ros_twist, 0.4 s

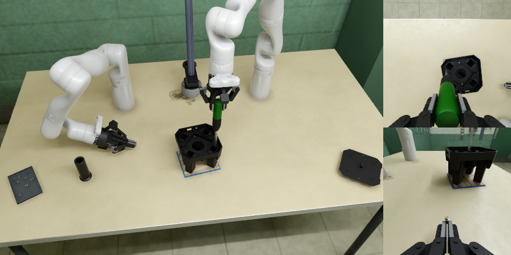R 359 -296 53, 0 88 -47, 100 0 0, 2. L 458 40 327, 0 -1 -100, 0 -100 1, 31. Camera 1292 -143 1121, -68 7 -73, 12 99 -1

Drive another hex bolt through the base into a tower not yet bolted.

right_twist: {linear: {x: 0.000, y: 0.000, z: 0.000}, angular: {x: 0.00, y: 0.00, z: 0.00}}
right_gripper: {position: 0.000}
left_twist: {linear: {x: 0.000, y: 0.002, z: -0.001}, angular: {x: 0.00, y: 0.00, z: 0.00}}
left_gripper: {position: 0.021}
